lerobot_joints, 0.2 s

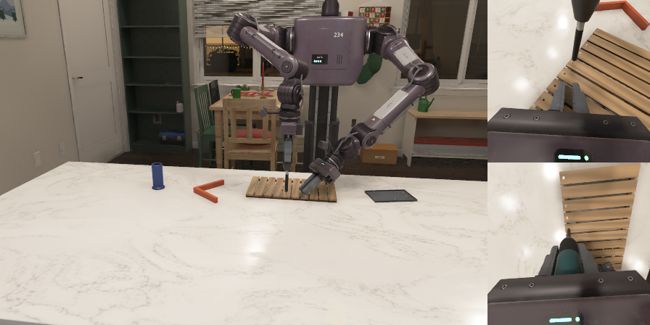R joints 99 21 -123 79 -62 14 59, 546 -132 914, 0 0 -100, -100 0 0, 33. L joints 64 22 -117 78 3 -7 -105, 519 -72 789, 39 -68 -63, -87 -50 0, 12. Torso joints 785. Base. Camera 1772 -85 1273, -94 -15 -30, -16 99 0
{"right_j1.pos": 99.2, "right_j2.pos": 20.7, "right_j3.pos": -122.6, "right_j4.pos": 79.2, "right_j5.pos": -62.4, "right_j6.pos": 13.7, "right_j7.pos": 59.4, "right_grip.pos": 30, "left_j1.pos": 64.0, "left_j2.pos": 22.0, "left_j3.pos": -117.5, "left_j4.pos": 78.2, "left_j5.pos": 2.6, "left_j6.pos": -7.1, "left_j7.pos": -105.5, "left_grip.pos": 11, "t1.pos": 784.7, "forward.pos": 0.0, "left.pos": 0.0, "turn_left.pos": 0.0}

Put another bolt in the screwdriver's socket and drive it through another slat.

{"right_j1.pos": 99.1, "right_j2.pos": 20.7, "right_j3.pos": -122.6, "right_j4.pos": 79.1, "right_j5.pos": -62.4, "right_j6.pos": 13.7, "right_j7.pos": 59.3, "right_grip.pos": 0, "left_j1.pos": 63.8, "left_j2.pos": 21.7, "left_j3.pos": -117.6, "left_j4.pos": 77.5, "left_j5.pos": 2.3, "left_j6.pos": -7.0, "left_j7.pos": -105.4, "left_grip.pos": 11, "t1.pos": 784.4, "forward.pos": 0.0, "left.pos": -0.2, "turn_left.pos": 0.0}
